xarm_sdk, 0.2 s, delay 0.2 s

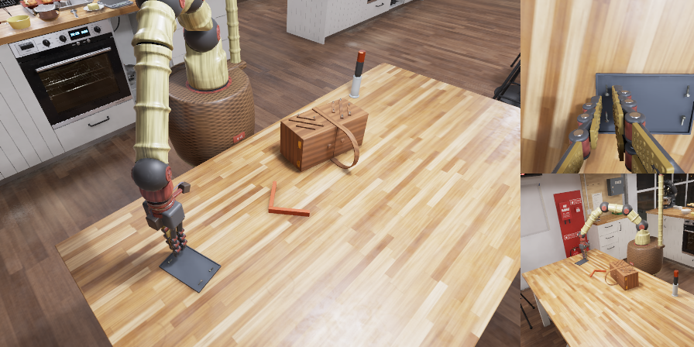R 497 -485 804, -1 1 -100, 96 29 -1, 14. Base. Camera 1090 -685 1587, -55 49 -67, 68 73 -2
arm.set_servo_cartesian([496.7, -485.3, 804.0, -179.7, -0.7, 106.9])
arm.set_gripper_position(91)
base.move(0.0, 0.0, 0.0)

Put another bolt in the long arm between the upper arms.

arm.set_servo_cartesian([496.5, -487.6, 795.0, -179.9, -0.4, 106.4])
